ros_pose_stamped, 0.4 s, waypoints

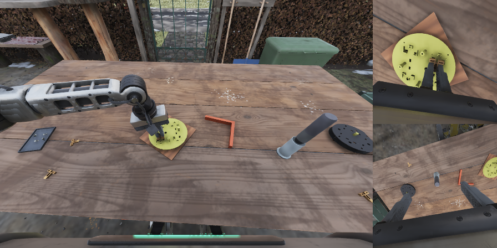R 248 -353 453, 1 0 -100, 9 100 0, 110. L 398 104 40, 5 -15 -99, -19 97 -15, 8. Base. Head 0 50. Camera 117 0 435, 64 0 -77, 0 -100 0
right_pose: {position: {x: 0.2478, y: -0.3529, z: 0.4531}, orientation: {x: 0.045, y: 0.999, z: -0.002, w: 0.004}}
right_gripper: {position: 0.1100}
left_pose: {position: {x: 0.3980, y: 0.1036, z: 0.0403}, orientation: {x: -0.096, y: 0.992, z: -0.075, w: 0.017}}
left_gripper: {position: 0.0082}
base: {forward: 0.0000, left: 0.0000, turn_left: 0.000}
head: {pan: 0.000, tilt: 0.874}

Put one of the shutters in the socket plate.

left_pose: {position: {x: 0.3980, y: 0.1046, z: 0.0318}, orientation: {x: -0.096, y: 0.992, z: -0.075, w: 0.017}}
left_gripper: {position: 0.0062}
base: {forward: 0.0000, left: 0.0001, turn_left: 0.000}
head: {pan: -0.001, tilt: 0.872}
